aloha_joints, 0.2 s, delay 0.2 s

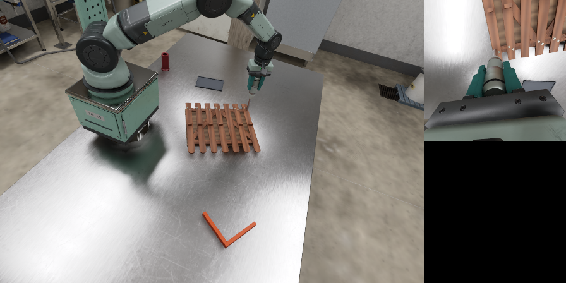R joints -26 56 24 77 -24 52 -62, 450 351 164, 0 2 -100, -89 -46 -1, 33. Camera 527 -560 773, -16 64 -75, 92 37 12
[-0.458, 0.971, 0.413, 1.345, -0.418, 0.900, -1.087, 0.36]

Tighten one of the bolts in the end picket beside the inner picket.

[-0.459, 0.977, 0.413, 1.333, -0.418, 0.911, -1.091, 0.25]
